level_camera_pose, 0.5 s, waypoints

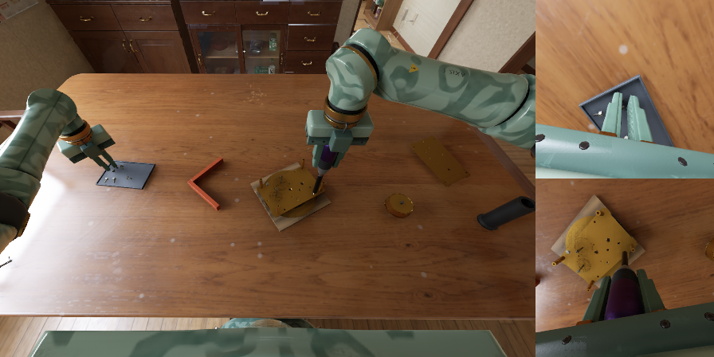R 131 362 301, 0 100 -1, 100 0 -2, 34. L -496 508 407, 0 100 0, 73 0 68, 9. Base. Head 0 55. Camera 532, 0 82 57, 100 0 0
R533590325500600499600500498034 L376627352500600500573500568009 B500500500 E500500

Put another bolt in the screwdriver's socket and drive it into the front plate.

R533592325500600499600500499000 L376629352499600500574500567009
